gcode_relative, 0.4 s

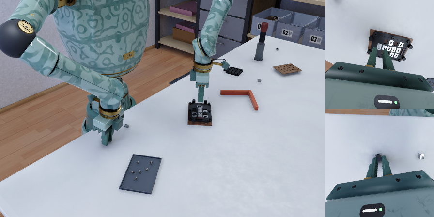R 335 -289 775, -18 -5 -98, -26 96 0, 14. L 454 89 821, 1 1 -100, 58 -81 0, 17. Base. Camera 1016 -773 1446, -55 62 -55, 75 66 0

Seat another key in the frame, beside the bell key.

T1 G91 G1 X0.1 Y-0.5 Z3.5 A0.0 B0.0 C0.0 S9.9
T2 G91 G1 X-0.1 Y-0.3 Z2.3 A-0.3 B0.1 C-0.5 S17.2
